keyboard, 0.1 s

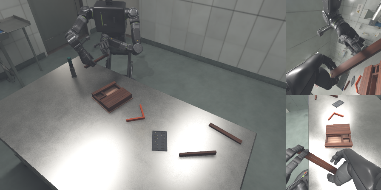R -389 845 1309, 26 75 61, 38 50 -78, 36, tips 15 21 124, 24 73 126, 6 72 125, -10 41 65, -21 40 59. L -287 805 1346, 41 49 -77, 23 76 61, 22, tips 14 -28 124, 24 -64 125, 6 -65 125, -10 -42 56, -22 -42 51. Base. Camera 1059, 0 68 73, 100 -1 0

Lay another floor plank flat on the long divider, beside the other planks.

R> a5 r7 s4 k1 ring 0 -1 1 little 0 -1 1 L> a1 r1 w1 x15
